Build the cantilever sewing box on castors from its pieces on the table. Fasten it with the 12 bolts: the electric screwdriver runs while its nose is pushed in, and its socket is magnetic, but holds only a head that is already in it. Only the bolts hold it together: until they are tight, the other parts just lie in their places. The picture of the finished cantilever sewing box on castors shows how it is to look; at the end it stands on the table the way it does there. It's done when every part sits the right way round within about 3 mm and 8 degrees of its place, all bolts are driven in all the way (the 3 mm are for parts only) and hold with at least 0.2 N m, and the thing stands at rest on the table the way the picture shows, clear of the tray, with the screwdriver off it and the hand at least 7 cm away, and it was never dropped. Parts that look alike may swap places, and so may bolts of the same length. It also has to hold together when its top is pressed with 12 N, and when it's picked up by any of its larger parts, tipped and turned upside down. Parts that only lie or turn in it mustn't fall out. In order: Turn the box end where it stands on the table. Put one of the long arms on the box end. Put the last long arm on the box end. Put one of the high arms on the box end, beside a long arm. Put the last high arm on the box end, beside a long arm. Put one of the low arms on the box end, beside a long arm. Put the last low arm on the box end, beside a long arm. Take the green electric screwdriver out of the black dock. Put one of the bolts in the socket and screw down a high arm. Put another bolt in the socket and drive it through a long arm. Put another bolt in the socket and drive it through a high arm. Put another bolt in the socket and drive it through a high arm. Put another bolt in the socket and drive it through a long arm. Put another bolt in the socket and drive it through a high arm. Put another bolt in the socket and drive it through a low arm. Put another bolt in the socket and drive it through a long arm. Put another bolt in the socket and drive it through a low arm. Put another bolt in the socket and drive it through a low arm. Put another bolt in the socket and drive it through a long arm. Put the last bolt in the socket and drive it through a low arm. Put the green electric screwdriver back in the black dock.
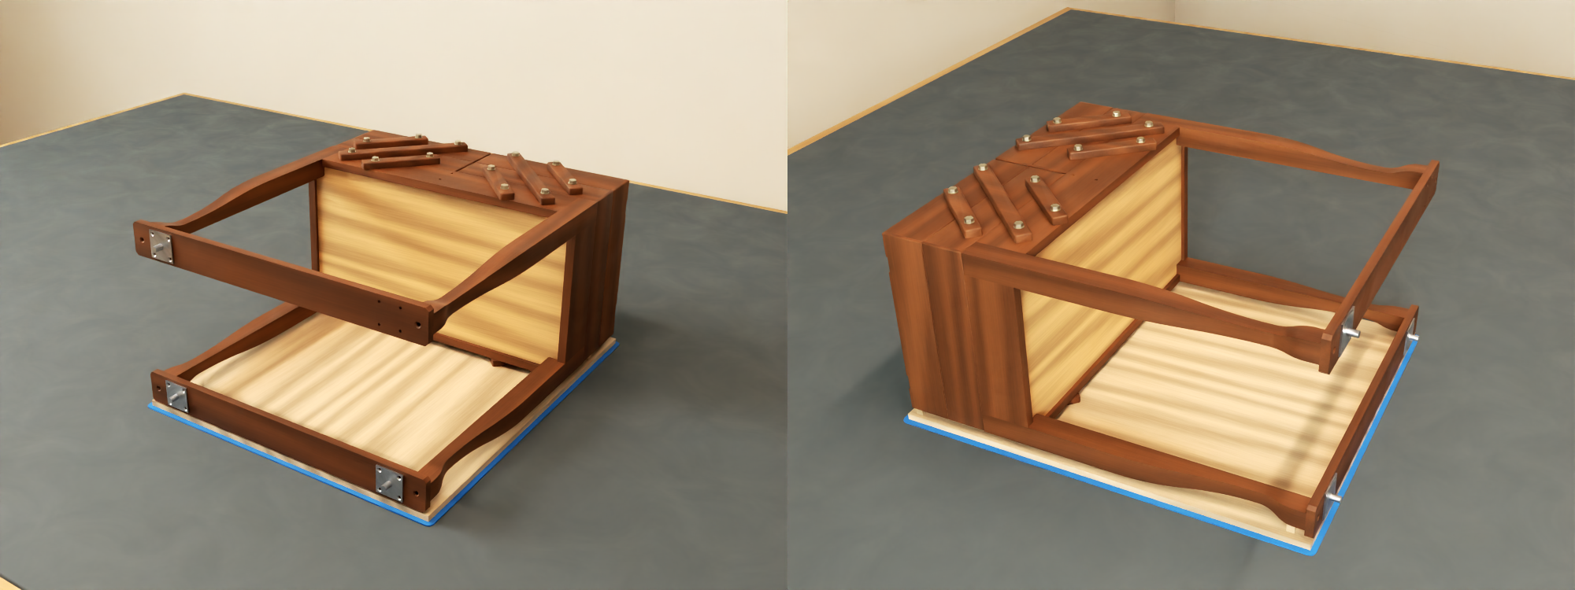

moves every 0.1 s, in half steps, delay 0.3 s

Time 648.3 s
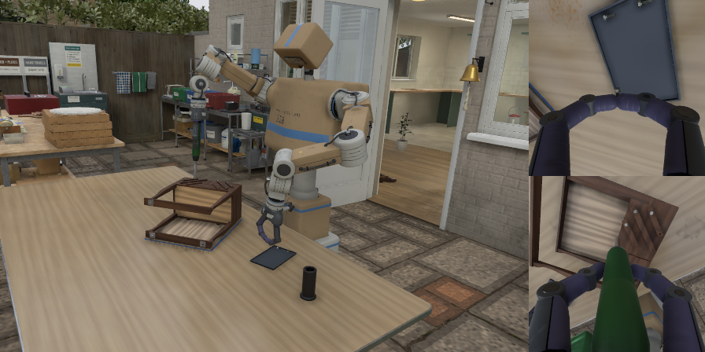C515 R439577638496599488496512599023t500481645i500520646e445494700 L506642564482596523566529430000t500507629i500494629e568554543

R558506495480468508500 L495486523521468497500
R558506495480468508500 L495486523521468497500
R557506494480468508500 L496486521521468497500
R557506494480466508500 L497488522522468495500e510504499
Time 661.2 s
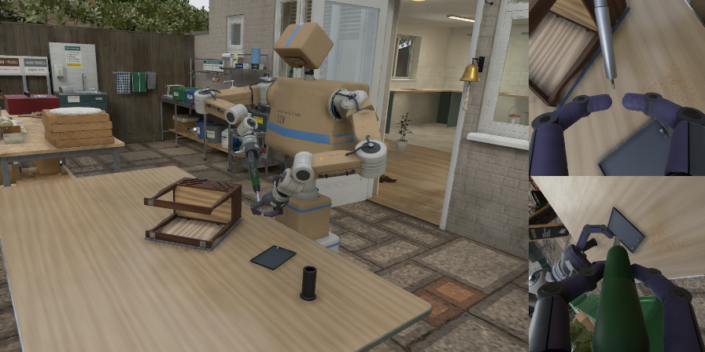C515 R495600616518568429520568570022t500481645i500520646e436539697 L503629587462574555592530525010t500514630i500487630e582561544

R469460530514500504500 L520514494459560523500
R456456534518502505500 L523514491461562520500
R448452535523502505500 L523514491462564518500
R444446538526502505500 L523514494465566517500
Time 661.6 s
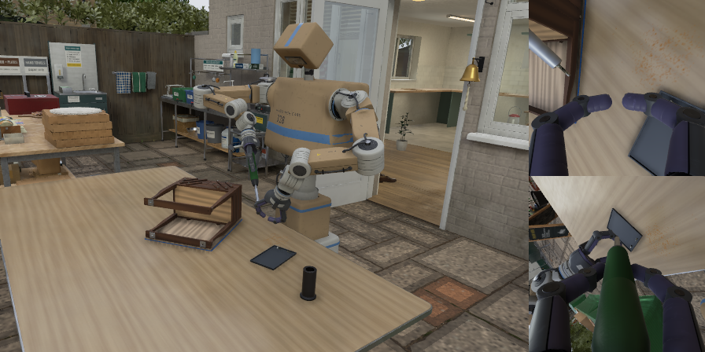C515 R492594622517571431519566573022t500481645i500520646e434529700 L507632587468583546585546475010t500514630i500487630e580559543

R440442537527502506500 L523516494466568516500e478488497
R436440539529502507500 L524516492465568513500
R434446538531500508500e516434527 L523516491467566510500
R429458542533500508500t500526487 L523516491468570508500
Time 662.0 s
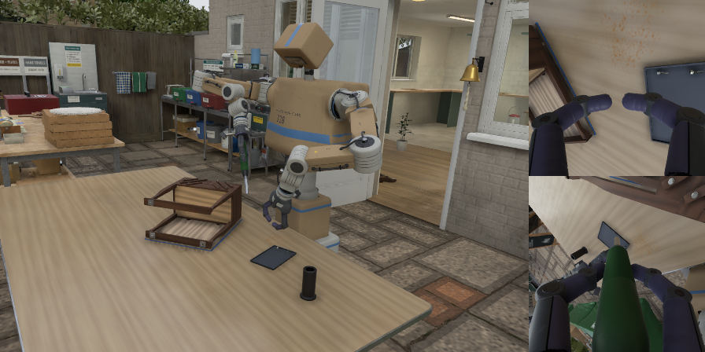C515 R481585629514581443518554582022t500481645i500520646e434513707 L512636584476590536556543429010t500514630i500487630e577557542

R427474546532502506500 L524514492471570507500
R426484547531502508500 L523512491472570506500
R423488548531502508500 L523514491473572501500
R423492548531502508500e515470491 L522516493474574500500
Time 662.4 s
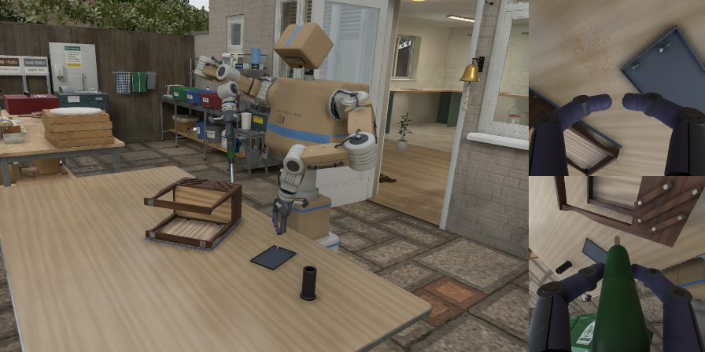C515 R467577637509592462516536592022t500481645i500520646e437502712 L517640582484596525511527404010t500514630i500487630e573556542

R422492549531502508500e525458488 L522516493477574499500
R423490548531502508500e532452480 L520514492479574496500
R429492547528502509500 L519516493480570494500
R443500539520502506500e516484479 L514518493482560495500
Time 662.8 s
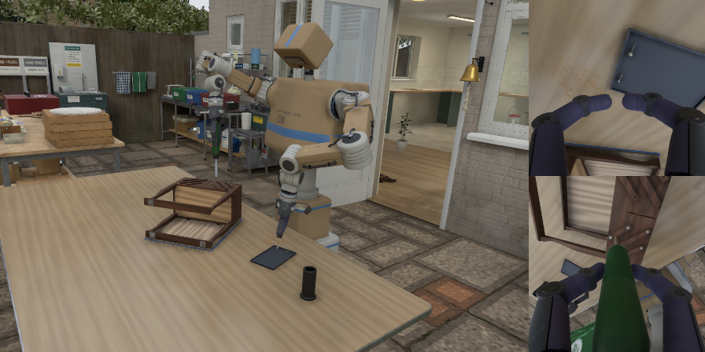C515 R451576647504598482516517597022t500481645i500520646e440496712 L521644579492599513460509409010t500514630i500487630e568556544

R458508532514500504500 L512524496486544496500
R472512525 L507526500492526497500
R485512516 L503522502
R495506508 L502512501
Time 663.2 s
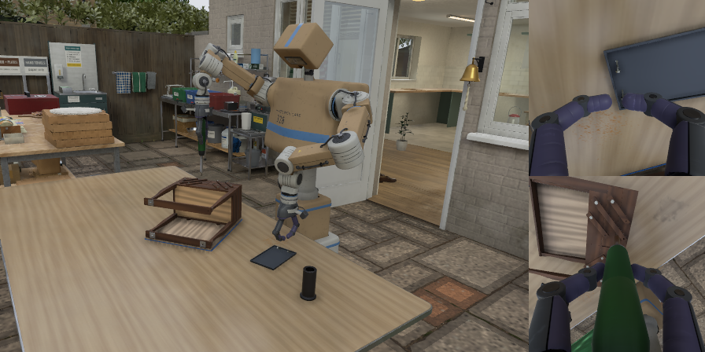C515 R437576656501600499516500599022t500481645i500520646e444492709 L525648577499600502423501436010t500514630i500487630e562557546

L502502501
hold
R503496502
hold
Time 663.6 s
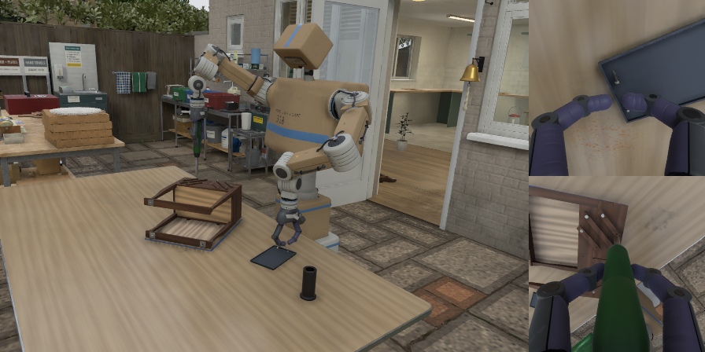C515 R433578658500600501516499599022t500481645i500520646e443493710 L525652577500600500419500442010t500514630i500487630e562559546

hold
hold
hold
hold
R499494502
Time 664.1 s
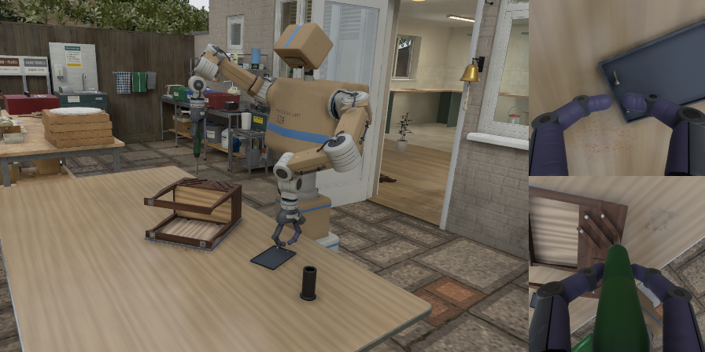C515 R433578659499600501516499599022t500481645i500520646e443493710 L525652577500600500419500441010t500514630i500487630e562559546

R498496503
R498496503
R499500502
R501500503
R501502503
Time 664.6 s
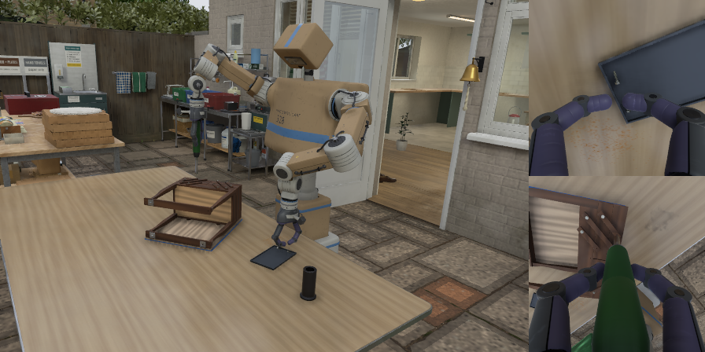C515 R433578659499600501516499599022t500481645i500520646e443493710 L525652577500600500419500441010t500514630i500487630e562559546

R502502504
R503502502
R503500502
R502500501
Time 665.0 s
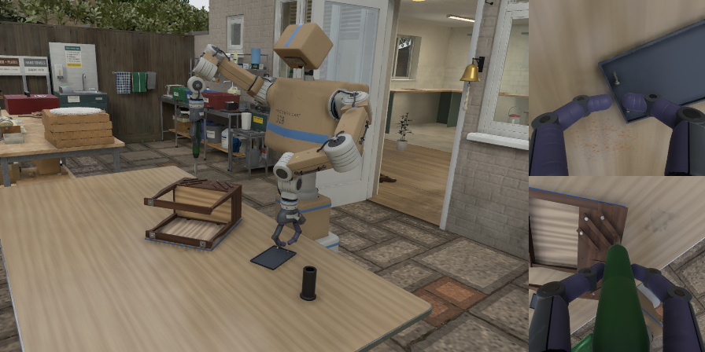C515 R432579659499600501516499599022t500481645i500520646e442494710 L525652577500600500419500441010t500514630i500487630e562559546

R502500501
hold
hold
hold
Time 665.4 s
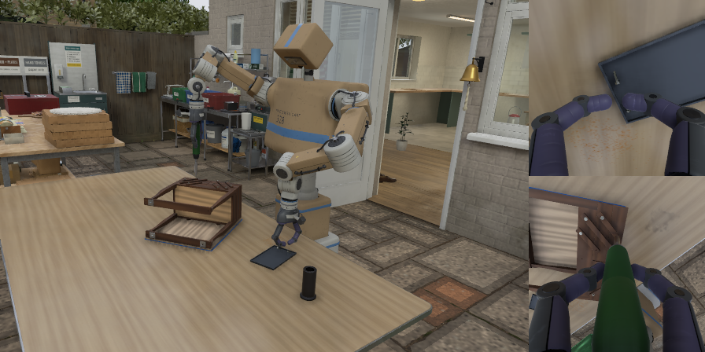C515 R433580659499600501516499599022t500481645i500520646e442494710 L525652577500600500419500441010t500514630i500487630e562559546

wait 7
R502498504
R502504504
R502510501
R502514501
R502516501
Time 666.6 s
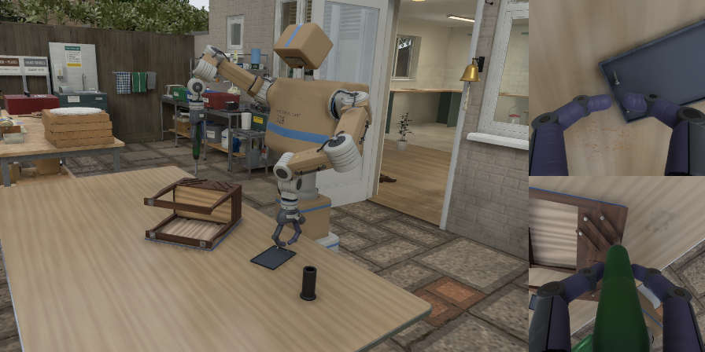C515 R433581659499600501516499599022t500481645i500520646e442494710 L525652577500600500419500441010t500514630i500487630e562559546

R502516504
R501512503
R501514503
Ri500460479
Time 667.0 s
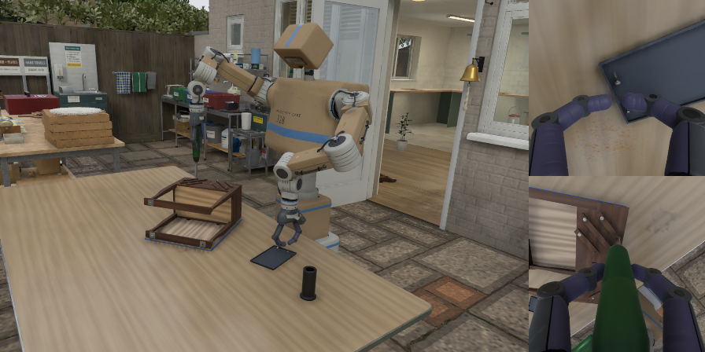C515 R433583659499600501516499599022t500482645i500520646e441496709 L525652577500600500419500441010t500514630i500487630e562559546

R501514506i500460478
hold
hold
R499514504
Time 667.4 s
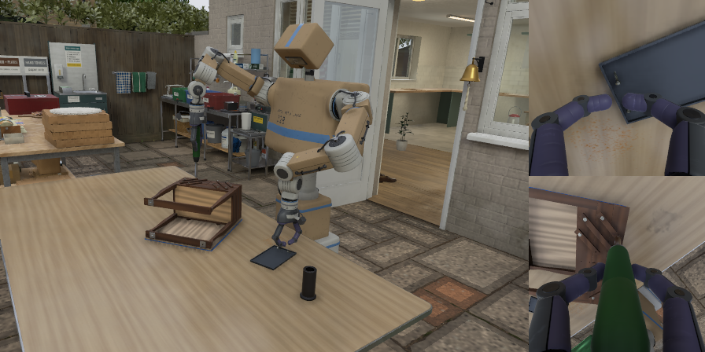C515 R433583658499600502516499599022t500482644i500520646e441496709 L525652577500600500419500441010t500514630i500487630e562559547

Re484530499
R501516506
hold
R501516506
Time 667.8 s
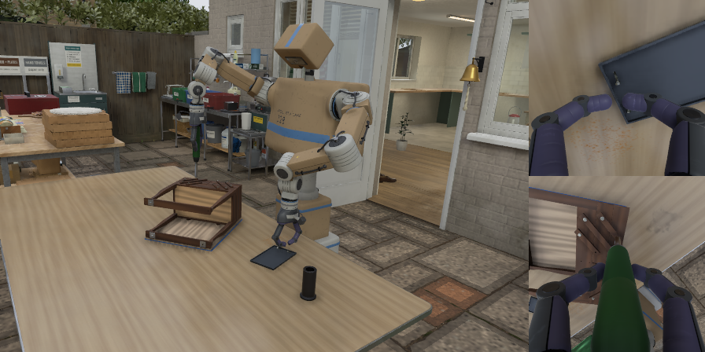C515 R433584658499600502516499599022t500482644i500520646e440498709 L525652577500600500419500441010t500514630i500487630e562559547

hold
hold
hold
R499516504
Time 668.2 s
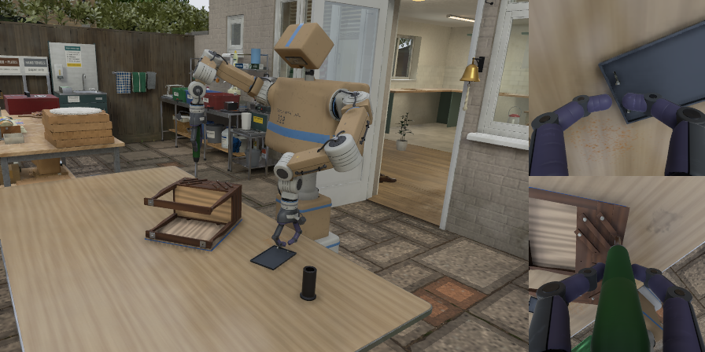C515 R433584658499600501516499599022t500482644i500520646e440499709 L526652577500600500419500441010t500514630i500487630e562559547

hold
R501516506
R501516506
hold
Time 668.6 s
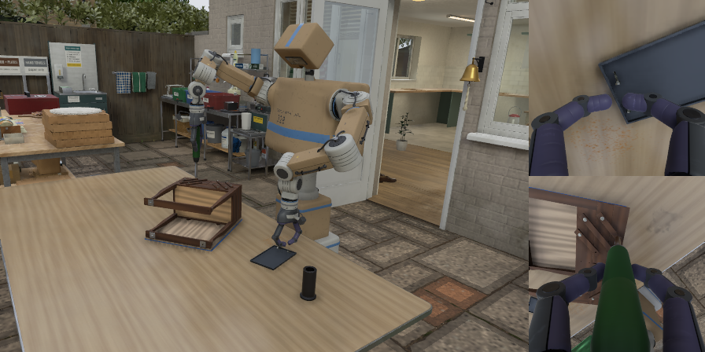C515 R433584658499600502516499599022t500482644i500520646e439499709 L525652577500600500419500441010t500514630i500487630e562559547

hold
Rt500521491i500466483
Rt500515495i500474490
R501512506t500510497i500481494
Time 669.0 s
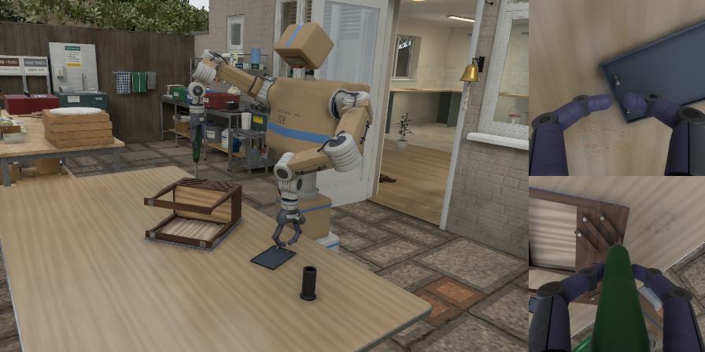C515 R433584658499600501516499599022t500482644i500520646e439499709 L525652577500600500419500441010t500514630i500487630e562559547

R501506506t500507498i500484495e501500498
R501500506t500506499i500487497
R502492504t500505499i500490497e508486498
R502488504t500504499i500491498
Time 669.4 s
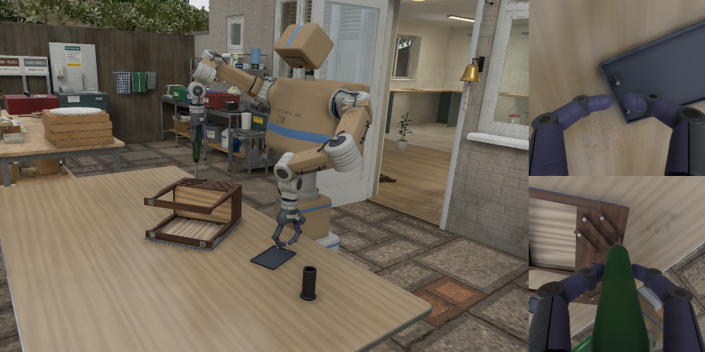C515 R433584658499600502516499599023t500481645i500521646e440498709 L525652577500600500419500441010t500514630i500487630e562559547

R502492504498500499500t500503499i500492498
R501496503498500496500i500493498
R501498503496500495500t500503499i500494498
hold
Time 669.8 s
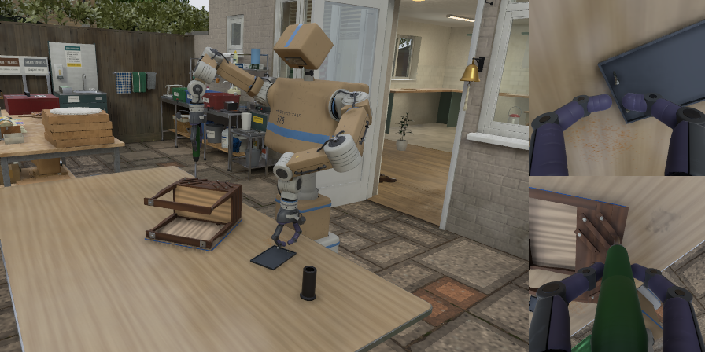C515 R433583659500600501516499599025t500480646i500521647e441496710 L525652577500600500419500441010t500514630i500487630e562559546

R503500502t500503499i500495499
hold
R502500501i500496499
hold
